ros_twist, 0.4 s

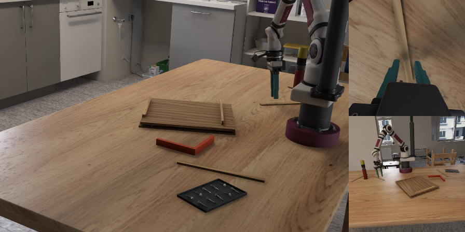R 222 -279 41, -15 1 -99, -53 84 9, 30. Camera -309 1556 567, 44 -84 -32, -87 -49 6

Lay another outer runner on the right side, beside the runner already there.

twist: {linear: {x: -0.005, y: 0.000, z: -0.042}, angular: {x: 0.00, y: -0.30, z: 0.51}}
gripper: {position: 0.030}
